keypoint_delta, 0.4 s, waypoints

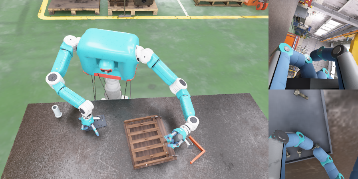R -268 1101 591, -7 99 -9, -64 -11 -76, 6, tips 0 -10 111, 96 0 108, 0 10 111, -94 0 111. L 223 905 387, -76 1 -65, 59 -41 -70, 0, tips 0 3 115, 6 0 78, 0 -11 77, -8 0 77. Base. Camera 1105, 3 76 65, 100 -4 0

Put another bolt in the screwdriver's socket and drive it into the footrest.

R498499498517500520511504512t500500500i500500500m500500500r497500497 L500498500502500497497504504t500500500i496500442m502488440r486498440 B500500500
